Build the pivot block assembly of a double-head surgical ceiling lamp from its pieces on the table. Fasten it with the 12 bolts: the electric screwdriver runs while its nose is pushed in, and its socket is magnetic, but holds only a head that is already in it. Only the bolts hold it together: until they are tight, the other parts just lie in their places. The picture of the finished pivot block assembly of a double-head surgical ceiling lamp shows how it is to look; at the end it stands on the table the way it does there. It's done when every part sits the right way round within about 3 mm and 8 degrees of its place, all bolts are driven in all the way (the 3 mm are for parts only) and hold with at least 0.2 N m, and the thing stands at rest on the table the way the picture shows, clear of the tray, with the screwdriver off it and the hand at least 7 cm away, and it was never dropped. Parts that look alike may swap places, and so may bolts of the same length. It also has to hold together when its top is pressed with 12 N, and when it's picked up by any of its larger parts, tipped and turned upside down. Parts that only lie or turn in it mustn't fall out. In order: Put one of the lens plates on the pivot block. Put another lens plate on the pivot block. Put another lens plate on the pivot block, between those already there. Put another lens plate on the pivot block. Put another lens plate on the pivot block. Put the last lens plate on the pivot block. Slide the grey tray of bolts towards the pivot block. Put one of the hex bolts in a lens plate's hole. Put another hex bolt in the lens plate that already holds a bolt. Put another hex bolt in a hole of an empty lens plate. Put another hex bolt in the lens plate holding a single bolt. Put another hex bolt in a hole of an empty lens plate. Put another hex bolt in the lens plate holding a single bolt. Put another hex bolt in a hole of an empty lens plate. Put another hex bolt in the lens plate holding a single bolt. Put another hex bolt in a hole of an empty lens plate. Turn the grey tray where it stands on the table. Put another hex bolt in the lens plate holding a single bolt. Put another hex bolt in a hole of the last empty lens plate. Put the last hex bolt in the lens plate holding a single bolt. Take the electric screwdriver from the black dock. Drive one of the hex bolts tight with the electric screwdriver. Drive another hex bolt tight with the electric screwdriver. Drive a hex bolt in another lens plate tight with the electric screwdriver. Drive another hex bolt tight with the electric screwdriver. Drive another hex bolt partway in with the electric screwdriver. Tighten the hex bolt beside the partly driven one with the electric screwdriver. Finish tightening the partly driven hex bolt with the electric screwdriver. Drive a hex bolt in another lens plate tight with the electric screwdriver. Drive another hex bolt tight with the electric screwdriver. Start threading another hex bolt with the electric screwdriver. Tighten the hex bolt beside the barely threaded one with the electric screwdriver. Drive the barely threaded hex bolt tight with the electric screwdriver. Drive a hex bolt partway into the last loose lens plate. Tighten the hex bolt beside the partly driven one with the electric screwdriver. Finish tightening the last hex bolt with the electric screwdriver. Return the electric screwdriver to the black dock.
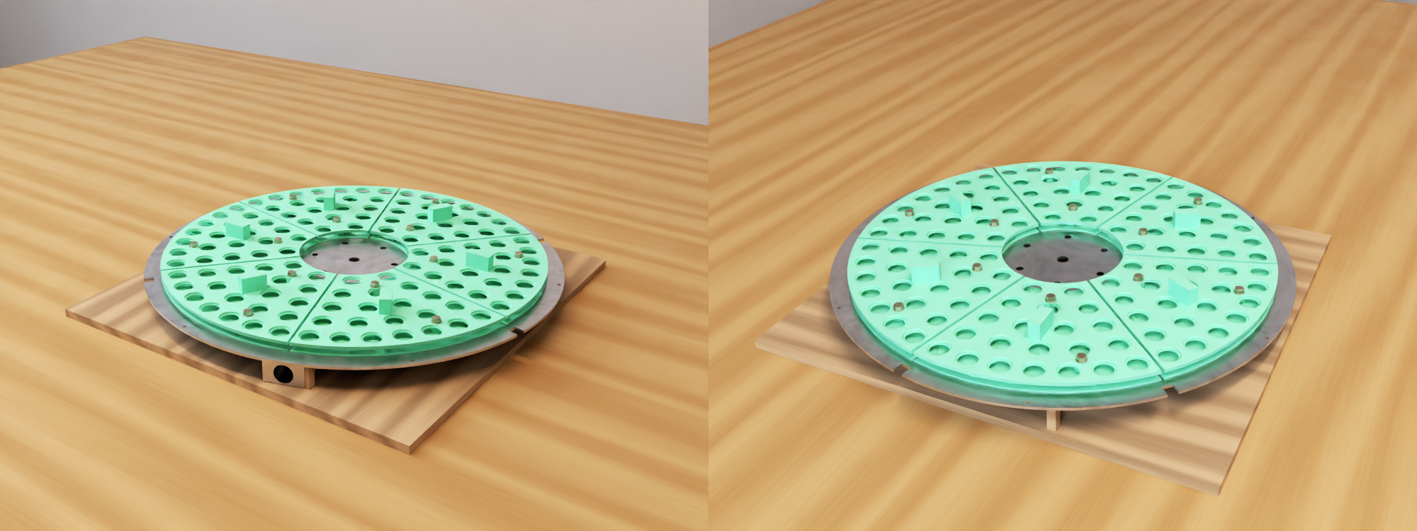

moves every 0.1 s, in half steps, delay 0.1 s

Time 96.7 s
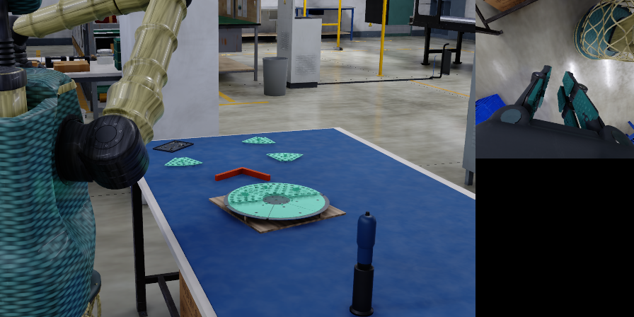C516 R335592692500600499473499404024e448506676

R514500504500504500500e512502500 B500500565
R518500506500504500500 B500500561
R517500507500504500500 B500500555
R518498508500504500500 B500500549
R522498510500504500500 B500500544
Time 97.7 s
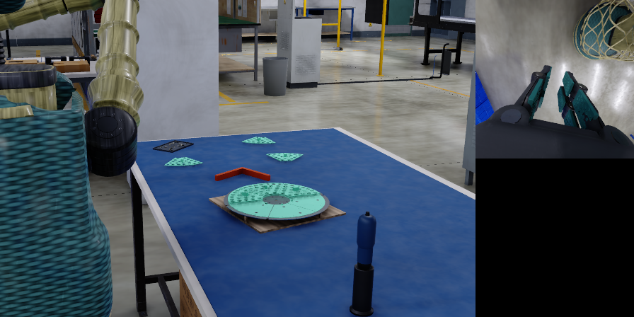C516 R302592676500600499499499400024e418506695

R525500517500506500500e526504503
R523500516501506498500
R517500510
R509498505500502500500
R503500502500502500500
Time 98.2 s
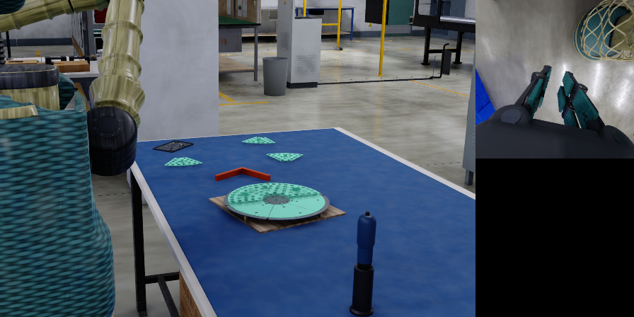C516 R307592679500600500496500400024e422506695

hold
hold
hold
hold
hold
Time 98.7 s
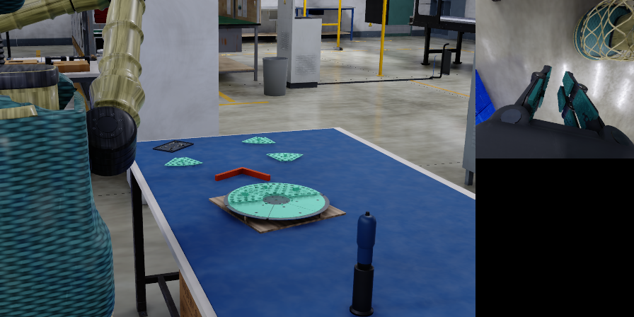C516 R307592680500600500495500400024e423506695

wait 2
B502500500
B506500500
B512500501
B518500501
R497502501 B523500501
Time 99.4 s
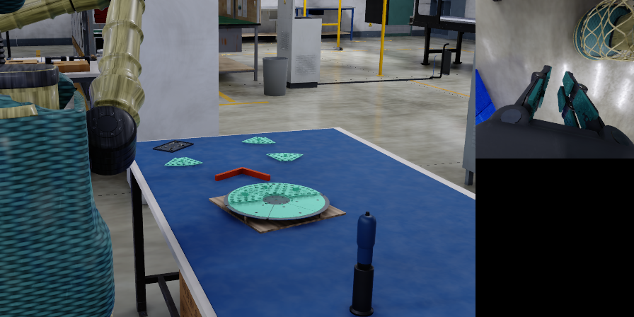C516 R306592683500600500495500400024e421506700

B529500501
B534500502
R499500502 B539500502
B545500502
B550500502
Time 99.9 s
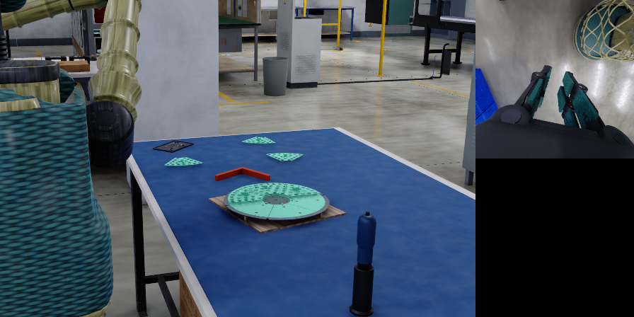C516 R301592700500600500495500400024e415506719

R497500501 B553500503
B557500503
B561500503
R499502502 B564500503
B567500504
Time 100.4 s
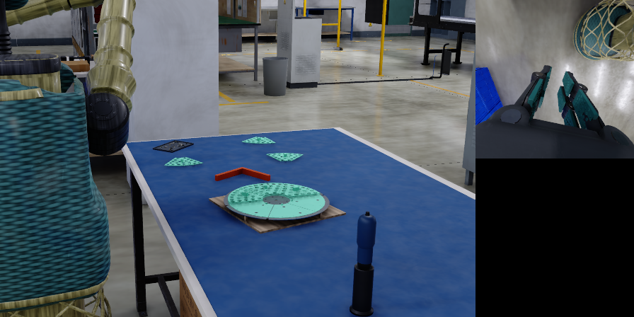C516 R291592728500600500496500400024e405506750

R498500499500498500500 B570500504
B572500504
B573500504
B573500504
B575500504
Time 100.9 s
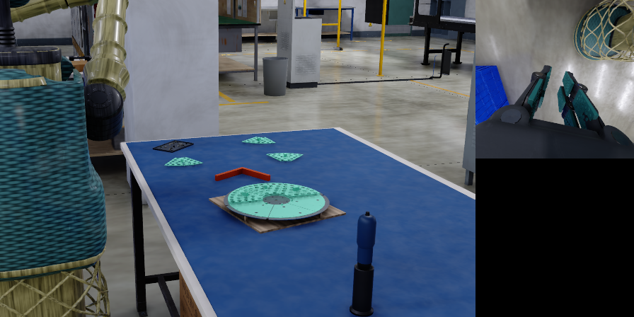C516 R279592764500600500499500400024e393506788

B574500504
B574500503
B573500503
B572501504
B570501504
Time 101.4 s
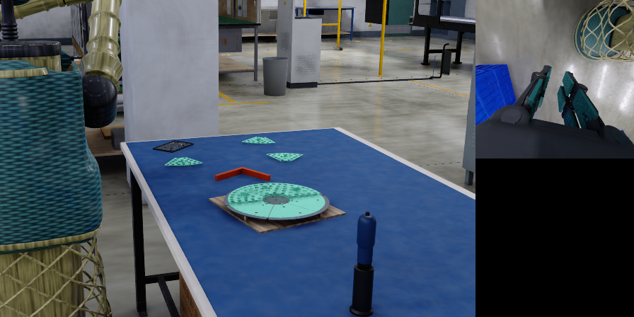C516 R267592802500600500500500400024e380506826

B568500502
R503498499 B566500501
B562500503
R498500499 B559500503
B555500503
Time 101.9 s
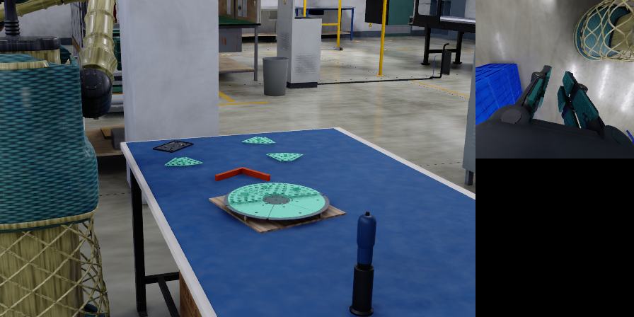C516 R255592835500600499501499400024e369506860

B551500503
B547500503
B542500502
B537500502
R501498498 B532500502
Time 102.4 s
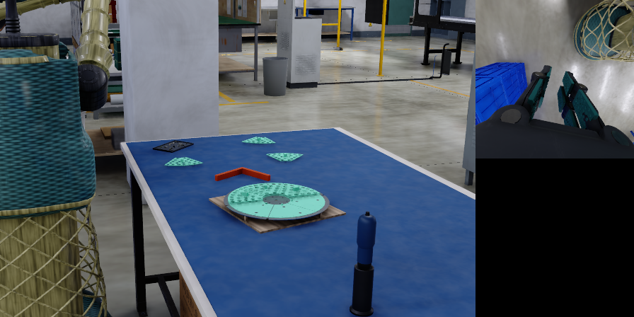C516 R246593859500600499502499400024e360506884

R503498499500502500500 B526500501
B520500501
B515500501
R501500498 B509500500
R502500501
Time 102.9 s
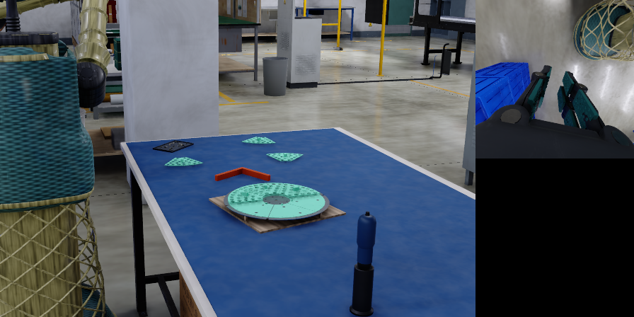C516 R242592870500600499501499400024e357506893

hold
hold
hold
hold
hold
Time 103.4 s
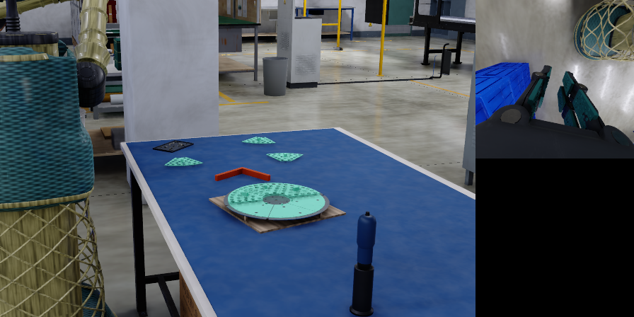C516 R243592871500600499501499400024e357506893

hold
hold
hold
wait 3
B500500498
R503500502 B500500494
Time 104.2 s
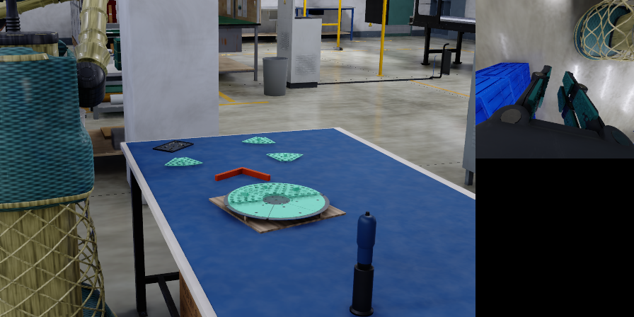C516 R243592870500600499501499400024e357506893

R510500506500502500500 B500500487
R519500511500506500500 B500500480
R524498514500506500500 B500500473
R526498515500506500500 B500500466
R526500515500506500500 B500500459
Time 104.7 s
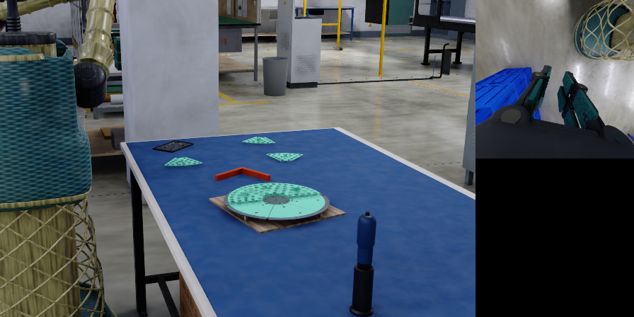C516 R255592878500600499491499400024e374505889

R527500513500506500500e529506503 B500500453
R525500510500506500500 B500500448
R523500509500506500500 B500500442
R522498506500504500500 B500500438
R522498506500504500500 B500500433
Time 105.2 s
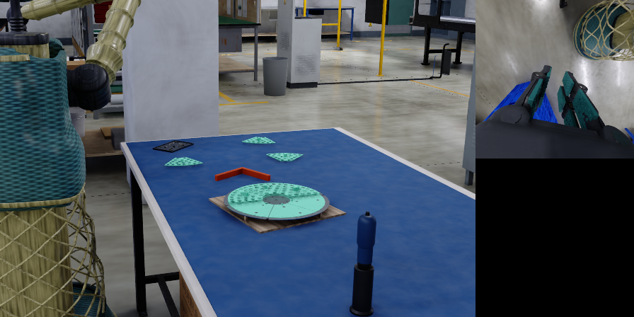C516 R286592890500600499466499406024e405506874

R521500503500506500500 B500500429
R520500502 B500500425
R518498501501504498500 B500500421
R514498499e514504496 B500500419
R513500498500502500500 B500500417
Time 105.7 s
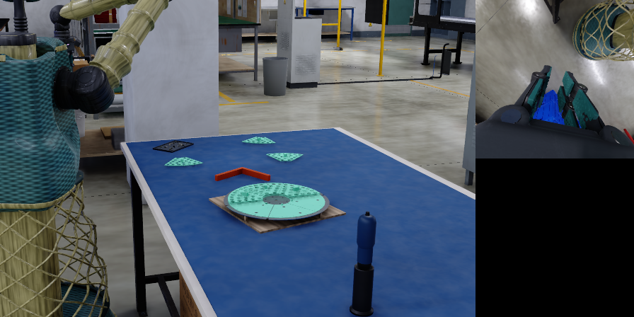C516 R329592894500600499438500421024e438506842

R510500499500502500500 B500500416
R505498499500502500500 B500500416
R501498498 B500500415
R501500498 B500500415
B500500417
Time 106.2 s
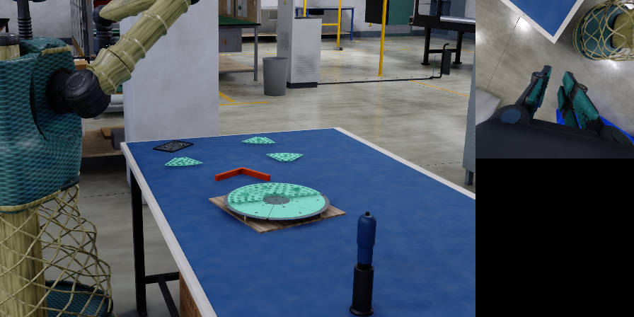C516 R373592883500600499416499445024e460506799

R497500501 B500500418
R494500503 B500500420
R493500505 B500500422
R490500506500498500500 B500500426
R489498507500496500500 B500500430
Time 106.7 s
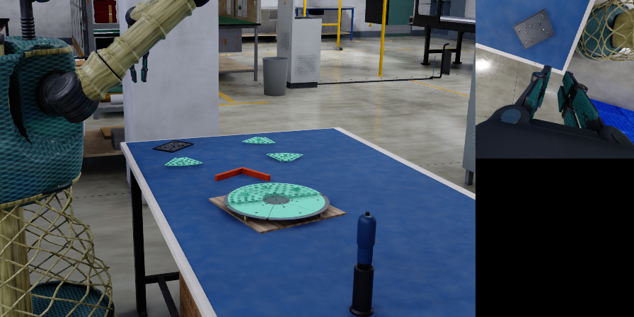C516 R407592862499600499404499473024e465506757

R487498511 B500500434
R486500513500496500500 B500500439
R487500515500496500500 B500500445
R486500517500496500500 B500500450
R485500519500494500500 B500500456
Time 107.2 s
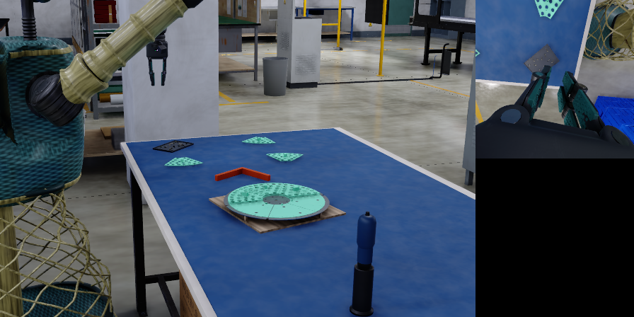C516 R425592843499600500400499492024e460506730

R485500519501494498500e499502522 B500500462
R485500522501494498500 B500500468
R485500522500494500500 B500500475
R482500524500494500500 B500500482
R481500526500494500500 B500500490
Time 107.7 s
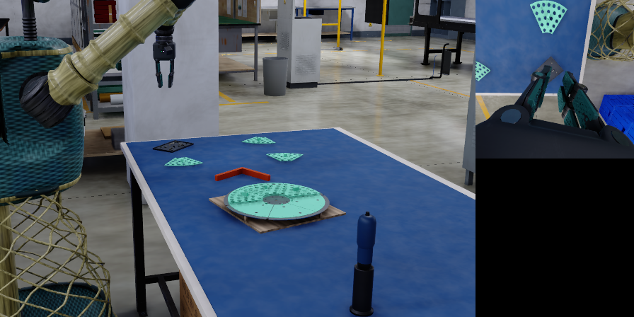C516 R431592835499600500400499499024e455505721

R482500527500494500500
R484500523500494500500e501504526
R488500516
R493502508500498500500
R495500504
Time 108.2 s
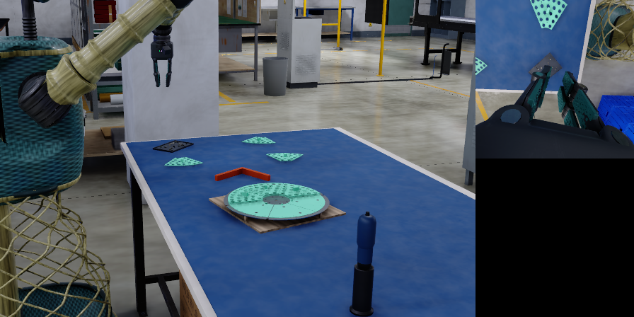C516 R428592839499600500400499495024e455506726

hold
hold
hold
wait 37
R503502499
R510504499
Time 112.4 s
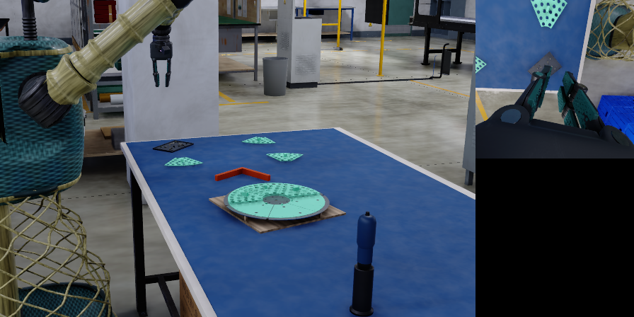C516 R428592839499600500400499495024e455506726

R521508496500502500500
R534514494500504500500
R544518491500506500500
R556524491500506500500e519522483
R570528487500508500500
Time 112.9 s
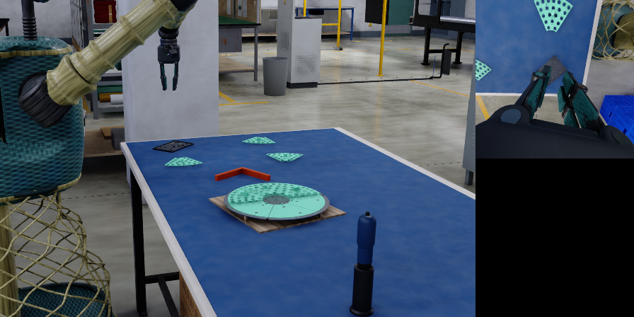C516 R438597838499600500400499499024e458509723

R585534485500508500500e525530477
R591536483501508498500
R592538481501510498500e525534477
R591536483500510500500
R592538484500510500500e522534485
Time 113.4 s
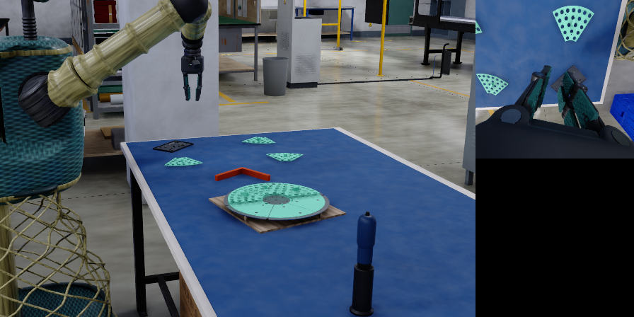C516 R462606833499600500400499507024e464518717

R595540483499510497500
R593538482499510497500e519534488
R593538482501510498500
R593538482501510498500e519536490
R595538483501510498500
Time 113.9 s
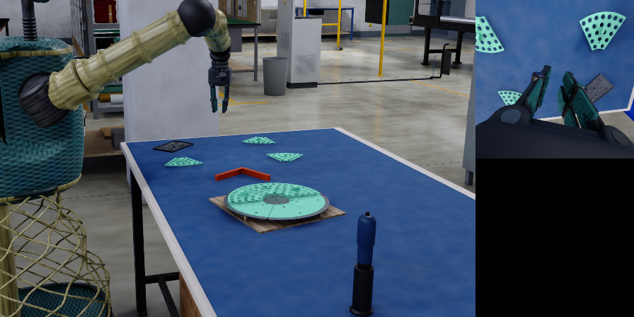C516 R488617828499600500401499517024e470527714

R591538486501510498500e519534499
R591538486499510497500
R592538484499510497500e518538506
R591538486501510498500
R591538486501510498500
